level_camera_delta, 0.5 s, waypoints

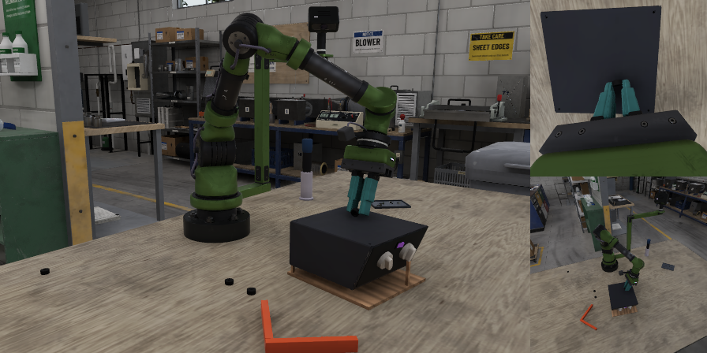R 189 249 909, -22 94 -26, -77 0 64, 16. Camera 378, 0 20 98, 100 0 0

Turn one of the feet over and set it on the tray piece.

R500500500500500500515
